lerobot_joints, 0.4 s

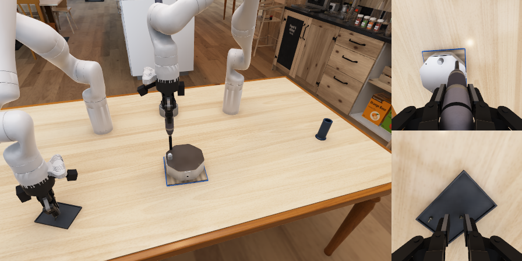R joints -27 42 -16 102 17 38 109, 504 -458 807, 0 0 -100, 95 30 0, 20. L joints 31 32 -35 84 20 69 31, 357 -59 987, 1 -1 -100, -99 17 -1, 32. Camera 1028 -170 1438, -76 24 -61, 28 96 2
{"right_j1.pos": -26.6, "right_j2.pos": 41.8, "right_j3.pos": -15.8, "right_j4.pos": 102.2, "right_j5.pos": 17.1, "right_j6.pos": 38.3, "right_j7.pos": 108.7, "right_grip.pos": 23, "left_j1.pos": 31.1, "left_j2.pos": 32.5, "left_j3.pos": -35.3, "left_j4.pos": 84.0, "left_j5.pos": 19.6, "left_j6.pos": 69.3, "left_j7.pos": 30.7, "left_grip.pos": 38}

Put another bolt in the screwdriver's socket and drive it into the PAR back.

{"right_j1.pos": -26.6, "right_j2.pos": 41.8, "right_j3.pos": -15.8, "right_j4.pos": 102.1, "right_j5.pos": 17.1, "right_j6.pos": 38.5, "right_j7.pos": 108.8, "right_grip.pos": 23, "left_j1.pos": 30.8, "left_j2.pos": 32.7, "left_j3.pos": -35.3, "left_j4.pos": 84.4, "left_j5.pos": 19.5, "left_j6.pos": 68.7, "left_j7.pos": 30.9, "left_grip.pos": 26}
